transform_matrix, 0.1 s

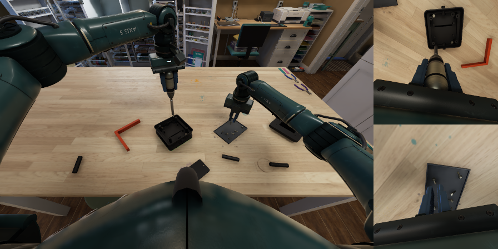R 565 -226 805, 0 0 -100, -49 -87 0, 10. L 558 66 989, 0 0 -100, -34 94 0, 33. Base. Head 0 48. Camera 108 0 1272, 67 0 -74, 0 -100 0
right matrix: 0.869 -0.494 -0.003 0.565 -0.494 -0.869 0.001 -0.226 -0.003 0.001 -1.000 0.805; gripper: 0.010
left matrix: -0.939 -0.343 0.000 0.558 -0.343 0.939 0.000 0.066 0.000 0.000 -1.000 0.989; gripper: 0.033
base: 0.000 0.000 0.000
head: 0.002 0.839

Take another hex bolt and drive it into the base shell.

right matrix: 0.889 -0.459 -0.003 0.565 -0.459 -0.889 0.001 -0.227 -0.003 0.001 -1.000 0.796
left matrix: -0.939 -0.344 0.000 0.556 -0.344 0.939 0.000 0.067 0.000 0.000 -1.000 0.979; gripper: 0.000
head: 0.003 0.839
